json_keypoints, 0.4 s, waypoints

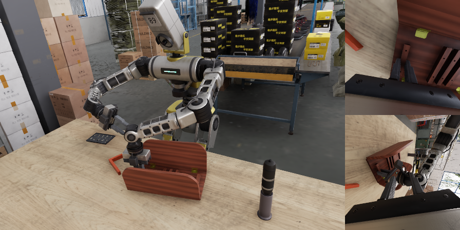R 446 -57 971, -2 91 -42, -27 40 88, 36. L 502 49 792, 0 0 -100, -27 96 0, 12. Base. Camera 1087 664 1462, -74 -52 -43, -53 84 -10
{"right": {"points": [447.9, -165.6, 1021.2, 453.2, -68.2, 945.9, 438.2, -45.5, 995.3]}, "left": {"points": [501.7, 48.7, 911.6, 497.2, 64.2, 791.6, 506.0, 33.2, 791.6]}, "base": [0.0, 0.0, 0.000]}

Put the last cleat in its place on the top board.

{"left": {"points": [500.8, 48.8, 904.0, 498.0, 58.6, 784.0, 503.5, 39.0, 784.0]}}
